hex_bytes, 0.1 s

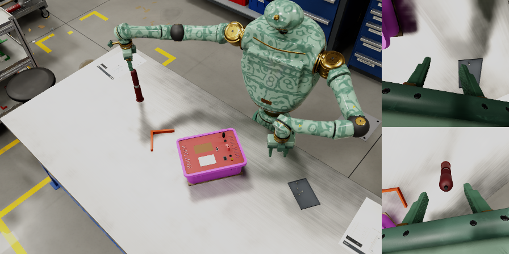R -401 1240 1513, 0 100 0, -14 0 99, 69. L 322 1350 955, 0 100 0, 100 0 -6, 56. Base. Camera 1521, -4 76 64, 100 6 0

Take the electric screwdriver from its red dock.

7F58028458008008006A98008008008008008007E3800800800
